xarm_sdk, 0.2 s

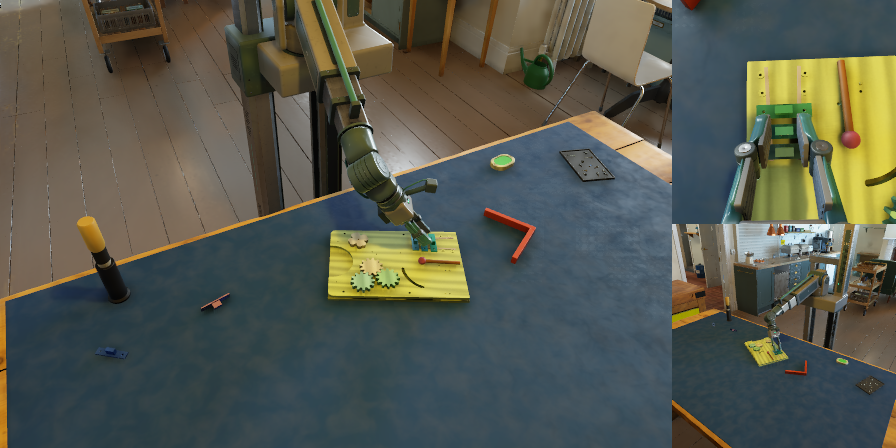R 635 27 44, 29 54 -79, 88 -47 1, 25. Base. Camera 1321 -543 872, -66 32 -67, 44 90 0
arm.set_servo_cartesian([635.2, 26.6, 44.2, 179.4, -37.8, 62.3])
arm.set_gripper_position(222)
base.move(0.0, 0.0, 0.0)

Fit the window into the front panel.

arm.set_servo_cartesian([633.4, 29.7, 62.1, 179.4, -36.8, 63.3])
arm.set_gripper_position(249)
base.move(0.0, 0.2, 0.0)
